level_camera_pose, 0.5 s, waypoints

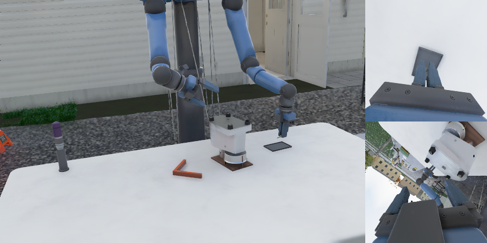R 87 388 1523, 83 50 25, -56 69 46, 94. L 458 657 1742, -7 99 8, 49 11 -86, 11. Base. Camera 1480, -2 31 95, 100 6 0
R522597631583550525444569546094 L614664686493599508549511414011 B500500500

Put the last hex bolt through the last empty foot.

L604650679463589527578546456000
